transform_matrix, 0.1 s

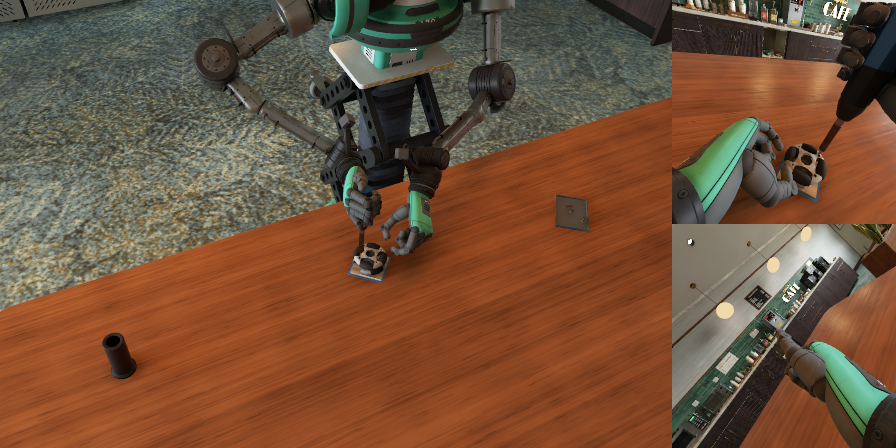R 508 -306 990, 88 47 6, 47 -88 8, 0, tips 65 95 80, 22 47 78, 5 45 77, -11 42 75, -30 52 79. L 462 -274 811, -5 -71 -70, -100 6 1, 12, tips 17 -27 106, 17 -67 108, 6 -43 74, -10 -40 66, -21 -39 60. Base. Camera 1253 -804 1810, -63 32 -70, 44 90 2
right matrix: -0.089 0.466 0.880 0.508 0.046 -0.881 0.471 -0.306 0.995 0.083 0.057 0.990; gripper: 0.000; thumb: 0.065 0.095 0.080; index: 0.022 0.047 0.078; middle: 0.005 0.045 0.077; ring: -0.011 0.042 0.075; little: -0.030 0.052 0.079
left matrix: -0.039 -0.998 -0.049 0.462 -0.704 0.062 -0.708 -0.274 0.709 0.007 -0.705 0.811; gripper: 0.012; thumb: 0.017 -0.027 0.106; index: 0.017 -0.067 0.108; middle: 0.006 -0.043 0.074; ring: -0.010 -0.040 0.066; little: -0.021 -0.039 0.060
base: 0.000 0.000 0.000

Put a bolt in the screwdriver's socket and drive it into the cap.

right matrix: -0.085 0.466 0.880 0.507 0.049 -0.881 0.471 -0.306 0.995 0.084 0.052 0.988; thumb: 0.064 0.096 0.080; index: 0.022 0.048 0.076; middle: 0.005 0.046 0.075; ring: -0.011 0.043 0.073; little: -0.030 0.053 0.079
left matrix: -0.039 -0.998 -0.049 0.462 -0.704 0.062 -0.708 -0.274 0.710 0.006 -0.705 0.812; gripper: 0.013; index: 0.017 -0.066 0.108; ring: -0.010 -0.040 0.065
